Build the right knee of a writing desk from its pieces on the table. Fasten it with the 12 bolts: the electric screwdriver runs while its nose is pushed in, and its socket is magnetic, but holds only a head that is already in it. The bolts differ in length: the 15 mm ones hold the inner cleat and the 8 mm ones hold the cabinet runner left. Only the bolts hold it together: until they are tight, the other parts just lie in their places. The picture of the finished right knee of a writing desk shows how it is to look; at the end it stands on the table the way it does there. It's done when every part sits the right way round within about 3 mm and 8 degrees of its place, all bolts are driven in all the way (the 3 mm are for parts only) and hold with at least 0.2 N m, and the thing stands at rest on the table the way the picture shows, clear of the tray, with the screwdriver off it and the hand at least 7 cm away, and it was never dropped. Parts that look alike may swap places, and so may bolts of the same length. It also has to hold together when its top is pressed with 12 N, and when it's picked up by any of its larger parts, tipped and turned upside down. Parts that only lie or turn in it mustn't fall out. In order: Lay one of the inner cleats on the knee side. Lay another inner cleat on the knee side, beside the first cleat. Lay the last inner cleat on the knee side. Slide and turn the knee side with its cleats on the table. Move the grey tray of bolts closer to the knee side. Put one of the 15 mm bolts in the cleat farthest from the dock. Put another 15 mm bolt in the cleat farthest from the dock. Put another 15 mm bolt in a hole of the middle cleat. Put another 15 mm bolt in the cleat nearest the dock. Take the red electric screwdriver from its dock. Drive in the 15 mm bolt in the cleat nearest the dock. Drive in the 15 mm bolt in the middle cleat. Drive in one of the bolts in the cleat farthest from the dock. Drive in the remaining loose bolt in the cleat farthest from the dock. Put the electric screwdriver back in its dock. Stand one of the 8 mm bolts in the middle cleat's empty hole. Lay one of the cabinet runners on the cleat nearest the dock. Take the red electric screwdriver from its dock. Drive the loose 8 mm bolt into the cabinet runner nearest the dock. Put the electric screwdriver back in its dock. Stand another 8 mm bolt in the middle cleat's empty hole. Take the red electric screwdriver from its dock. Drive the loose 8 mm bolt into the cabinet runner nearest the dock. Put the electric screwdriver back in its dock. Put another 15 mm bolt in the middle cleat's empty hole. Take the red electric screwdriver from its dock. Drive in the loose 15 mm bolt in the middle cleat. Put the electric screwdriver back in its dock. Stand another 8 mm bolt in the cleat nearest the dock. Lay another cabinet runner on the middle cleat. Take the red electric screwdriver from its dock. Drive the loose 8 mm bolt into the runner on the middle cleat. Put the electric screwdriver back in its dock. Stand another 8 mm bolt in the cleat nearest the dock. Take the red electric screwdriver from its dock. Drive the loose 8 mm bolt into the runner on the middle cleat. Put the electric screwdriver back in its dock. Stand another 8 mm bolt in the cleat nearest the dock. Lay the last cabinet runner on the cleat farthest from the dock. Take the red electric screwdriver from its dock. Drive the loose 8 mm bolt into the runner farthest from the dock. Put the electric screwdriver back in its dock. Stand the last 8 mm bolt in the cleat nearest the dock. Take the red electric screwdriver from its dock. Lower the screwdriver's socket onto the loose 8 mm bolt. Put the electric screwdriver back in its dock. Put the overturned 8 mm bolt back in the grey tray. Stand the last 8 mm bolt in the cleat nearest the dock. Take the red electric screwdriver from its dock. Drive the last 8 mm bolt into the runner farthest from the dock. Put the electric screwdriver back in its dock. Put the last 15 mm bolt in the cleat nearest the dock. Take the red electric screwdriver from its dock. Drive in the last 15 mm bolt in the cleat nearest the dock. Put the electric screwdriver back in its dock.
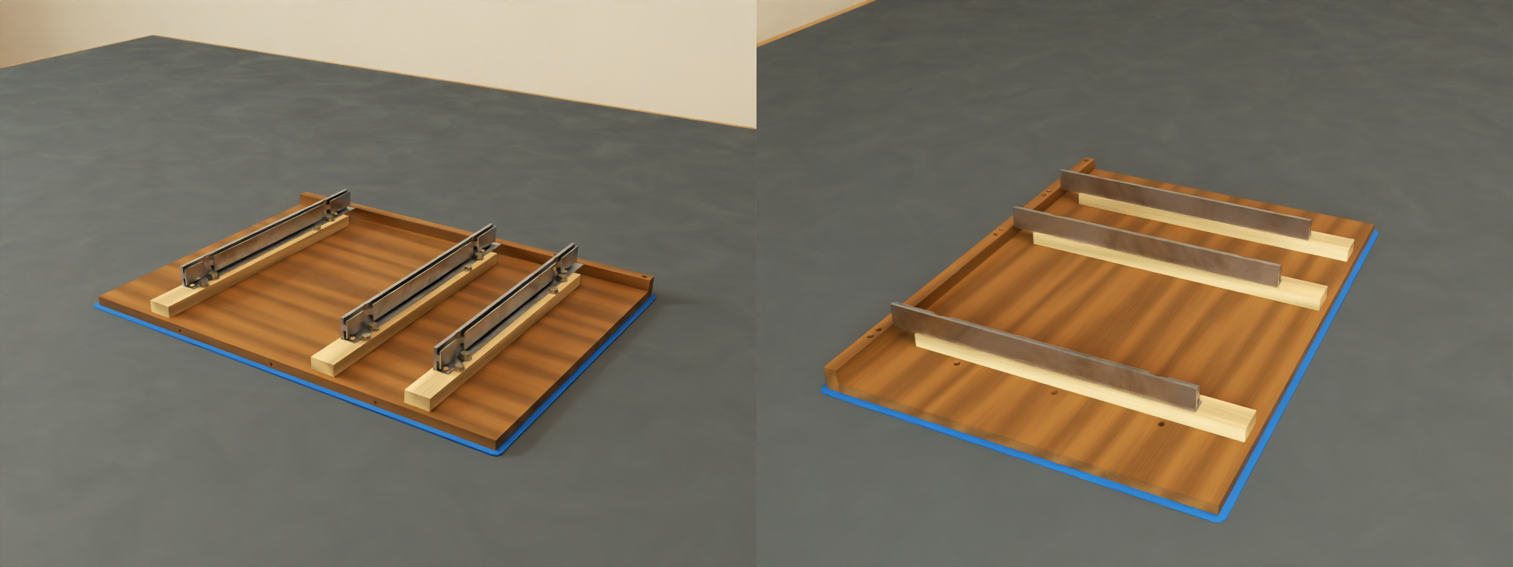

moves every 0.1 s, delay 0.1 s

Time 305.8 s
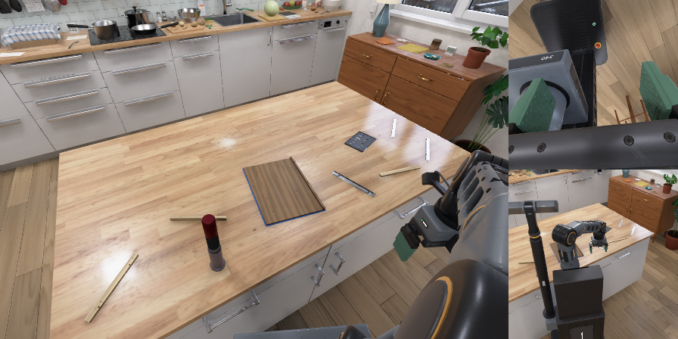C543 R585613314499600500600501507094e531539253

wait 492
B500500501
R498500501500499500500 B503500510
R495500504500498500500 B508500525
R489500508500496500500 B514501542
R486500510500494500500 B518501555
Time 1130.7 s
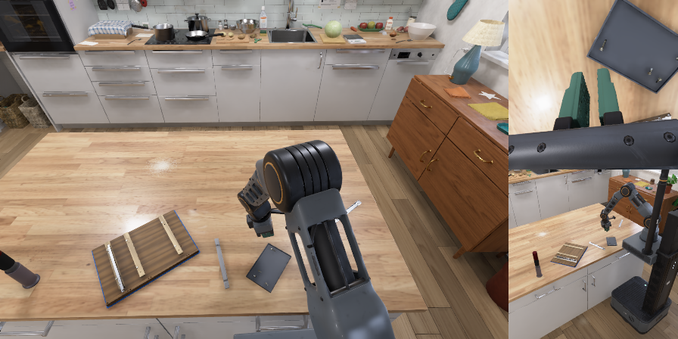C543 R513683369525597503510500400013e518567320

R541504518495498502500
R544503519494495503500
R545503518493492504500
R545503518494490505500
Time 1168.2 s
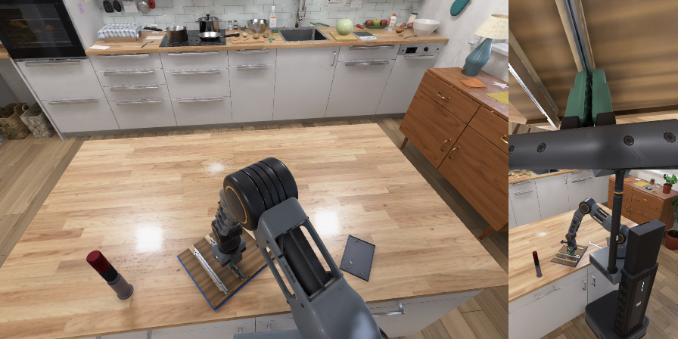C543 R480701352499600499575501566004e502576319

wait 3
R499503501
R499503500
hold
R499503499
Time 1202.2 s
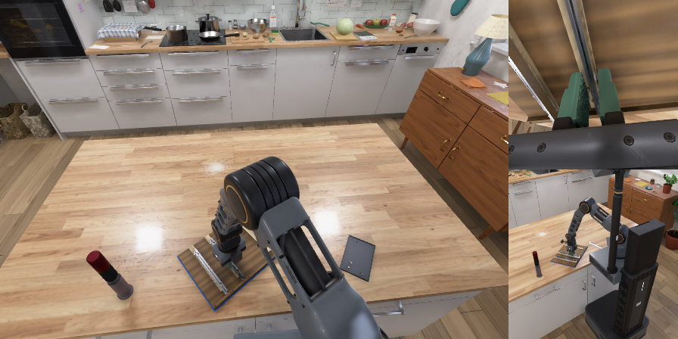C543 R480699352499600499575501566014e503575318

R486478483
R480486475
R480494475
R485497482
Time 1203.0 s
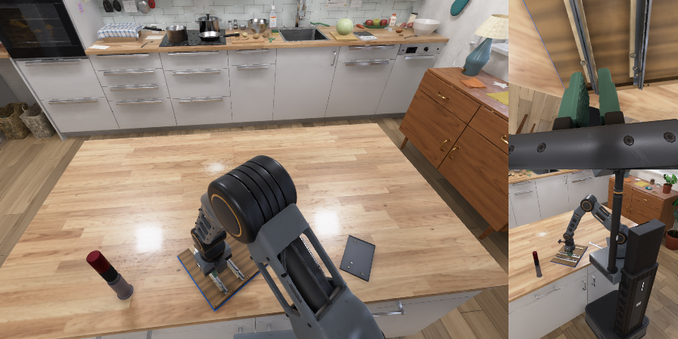C543 R470689340499600499575501566014e499567308

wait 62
R499499500500500500540
R495493499500501500540
R490484498499503500540
R482472498498508500540
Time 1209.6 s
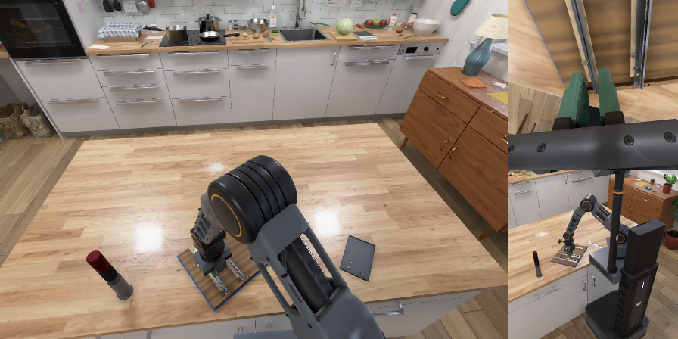C543 R469688339499600499576501565014e499566307

R476463498497513500540
R472458497497517500534
R471458497496520499500
R470458498495523499500
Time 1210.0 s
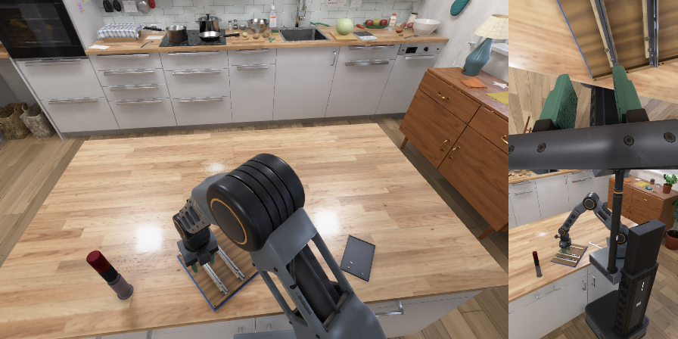C543 R460674338499600496586503551045e501560301

R470459499494525500500
R469461497494527500500
R466464495494527500500
R462466493495527500500
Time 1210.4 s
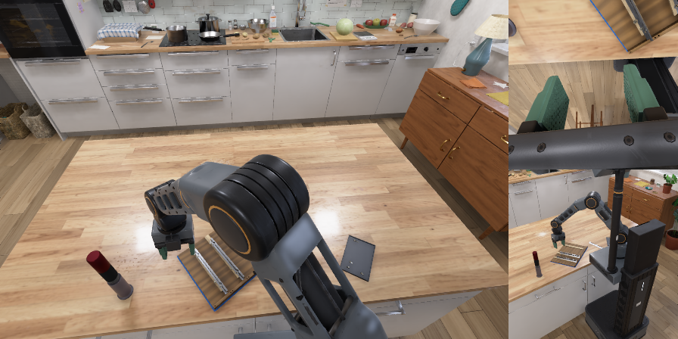C543 R446655337497599489599505515061e500558297

R460470493495527500500
R455476492494527500500
R451483492494526500500
R449492491495524500500
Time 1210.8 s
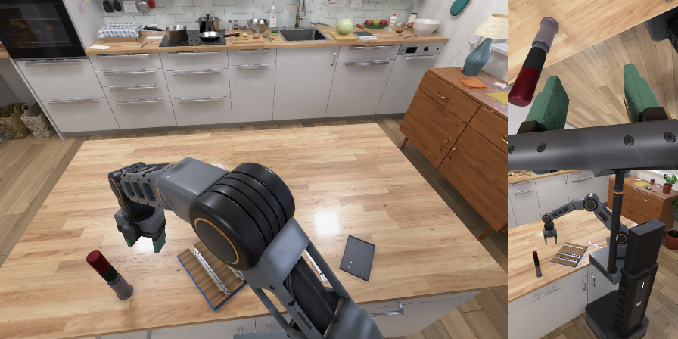C543 R428642334491598483597504474061e495561296

R449498489496522501500
R452505490497519501500
R456509493497515500500
R466509495498509500500
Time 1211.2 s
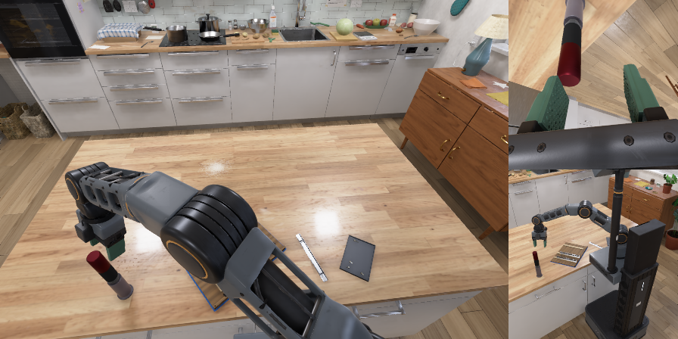C543 R407640330486597481583501444061e484572297

R478506497499504501500
R490502499
R497501500
hold
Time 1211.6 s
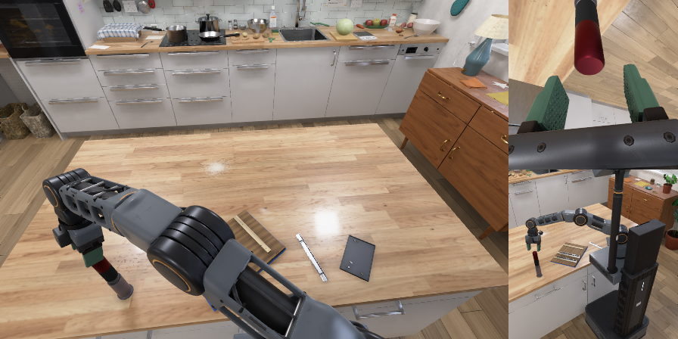C543 R396643328484597480578500437061e478583298

hold
hold
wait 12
R500501500500500500492
R499507500
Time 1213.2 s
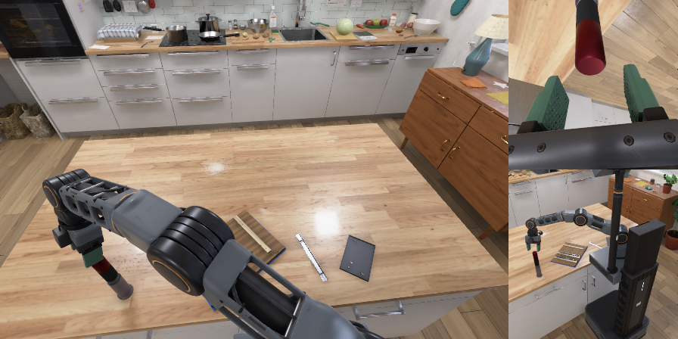C543 R396643328484597480578500437061e478583297

R499515500
R499525500
R500531501
R500529501
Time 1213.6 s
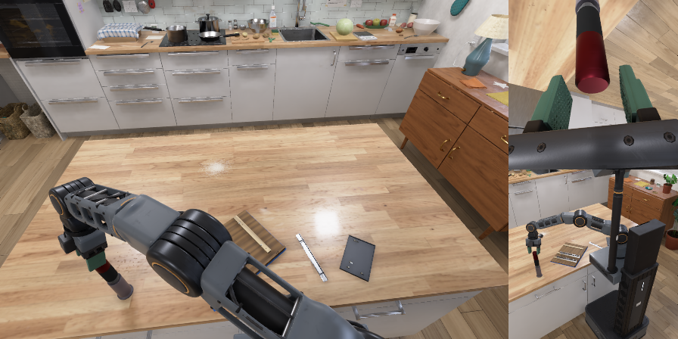C543 R396651328484597480578500437053e477585298

R500523501
R500515501
R500509501
R500504500
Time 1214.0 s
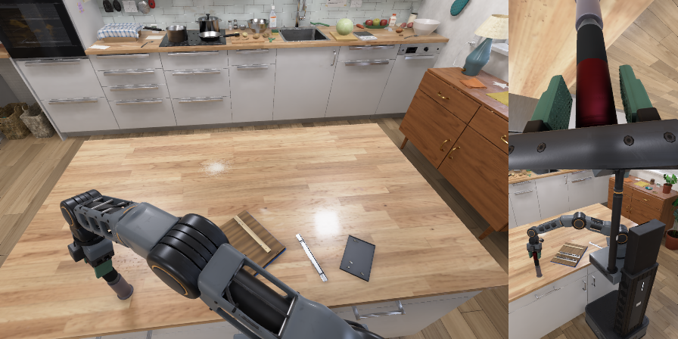C543 R396660328484597480578500437053e475589299

hold
hold
R500499500500500500460
R500500500500500500460
R500500500500500500460
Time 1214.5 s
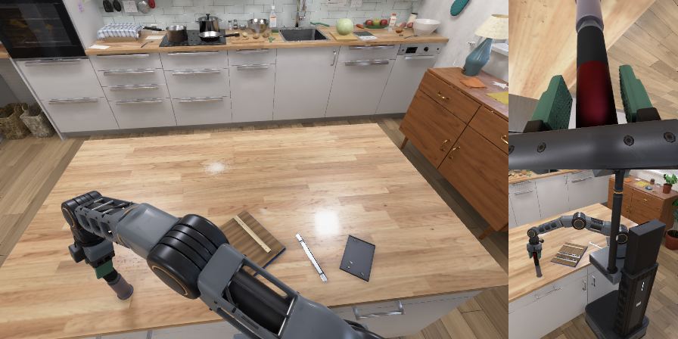C543 R396661328484597480578500437053e475590299

hold
R501500500500500500460
R501500500500500500464
hold
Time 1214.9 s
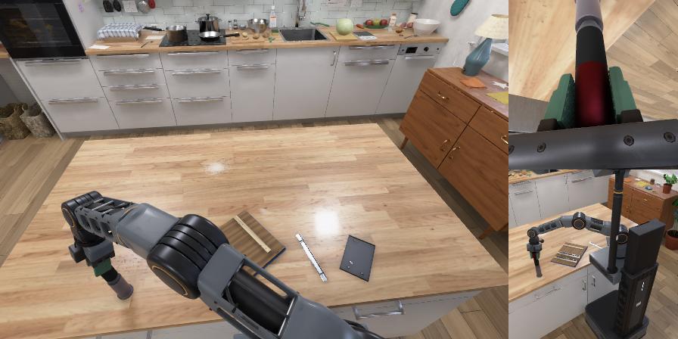C543 R396661328484597480578500437034e475590299

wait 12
R500498500
R500490500
R499479500
R500468498
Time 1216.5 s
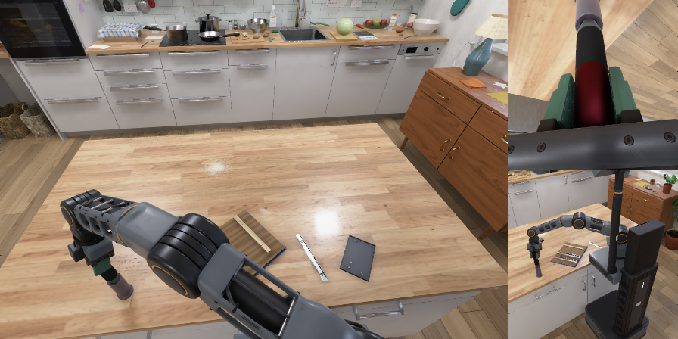C543 R396658328484597480578500437034e476589299

R501462497
R501461499
R500463500501500501500
R500464501501500502500
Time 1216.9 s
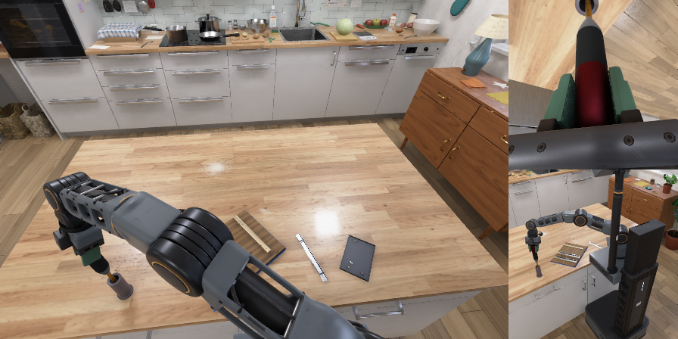C543 R396643328484597480578500437034e477584297

R501463501502499503500
R508466502502499504500
R517473503
R531488504499500500500
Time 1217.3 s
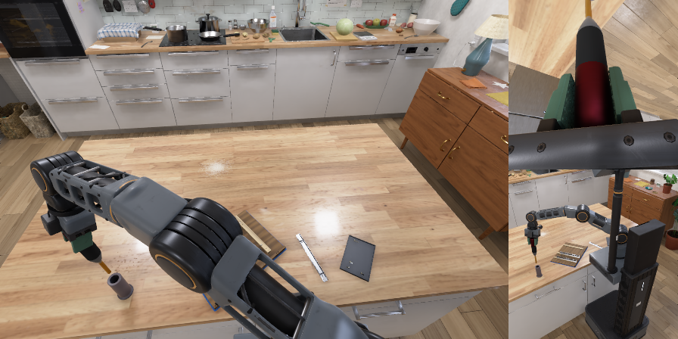C543 R398629328479596482578506438034e481576296

R543503505498501497500
R549512506498502497500
R549513507498502498500
R549511505
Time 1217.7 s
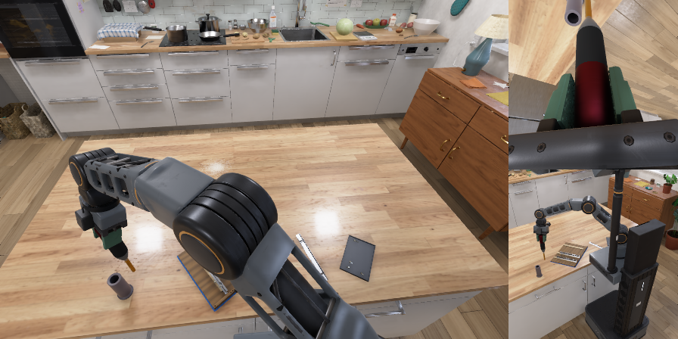C543 R416631331481596481577502436034e492563295

R548510503500501499500
R549511504500503500500
R550512506500503500500
R549513506501504500500
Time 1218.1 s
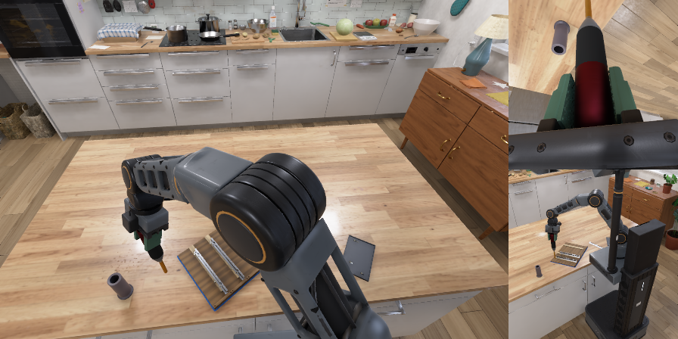C543 R437636333480596481575502434034e504553293

R548514505501505500500
R547514505501505499500
R546514506500506499500
R540518506499506498500
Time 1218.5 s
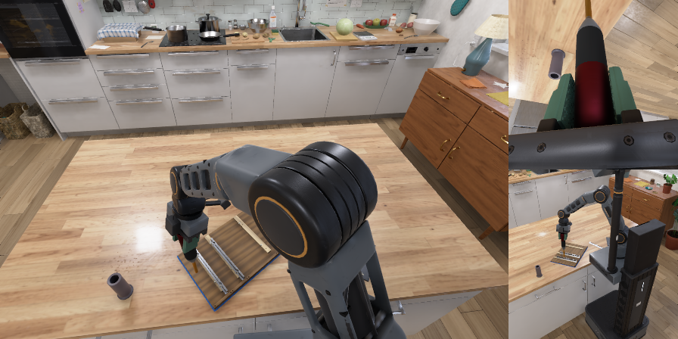C543 R458643335479596484570503428034e514548291

R532521506498504498500
R518520504
R506515501500501499500
R500507499
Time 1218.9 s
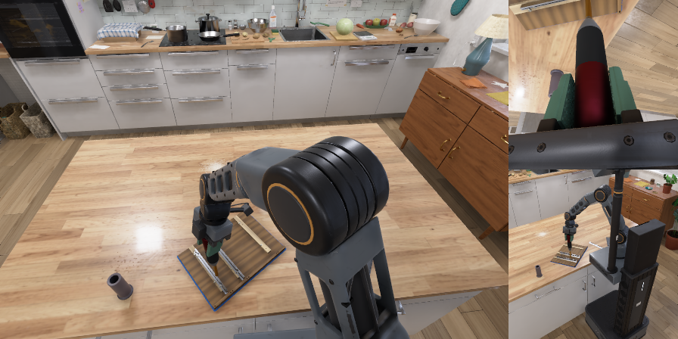C543 R469651337480596483566500425034e517548293

R500501500500500500500
hold
hold
hold
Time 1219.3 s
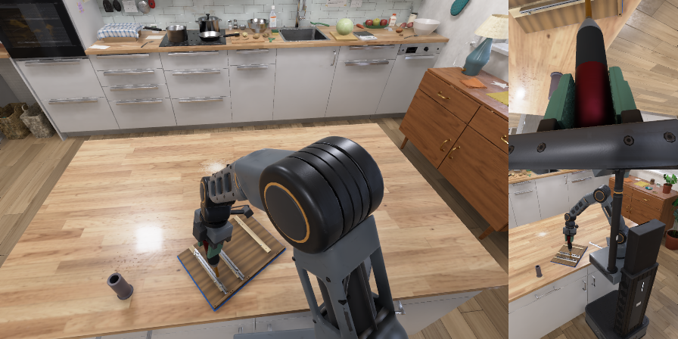C543 R469653337480597483566500425034e517549294

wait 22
R498500498
R496502496
R495503495
R495503496
